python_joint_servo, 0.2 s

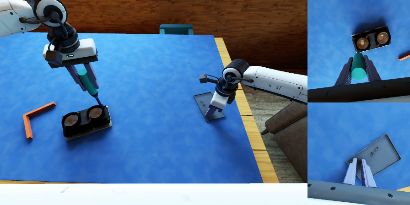R joints 66 44 -90 86 -107 71 -16, 480 -254 15, 1 1 -100, 87 -49 0, 14. L joints 89 45 -93 94 -91 86 -117, 494 230 190, 0 0 -100, -24 97 0, 33. Torso joints 406. Base. Head 0 56. Camera 140 0 603, 56 0 -83, 0 -100 0
right.servo_j([1.145, 0.769, -1.578, 1.504, -1.865, 1.247, -0.275])
right.gripper.move(0.014)
left.servo_j([1.556, 0.781, -1.621, 1.647, -1.589, 1.502, -2.036])
left.gripper.move(0.033)
torso.move(0.406)
base.move(0.000, 0.000, 0.000)
head.move(-0.002, 0.977)

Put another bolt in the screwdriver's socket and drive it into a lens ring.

right.servo_j([1.144, 0.777, -1.578, 1.510, -1.865, 1.246, -0.278])
right.gripper.move(0.011)
left.servo_j([1.549, 0.778, -1.626, 1.641, -1.589, 1.500, -2.041])
left.gripper.move(0.000)
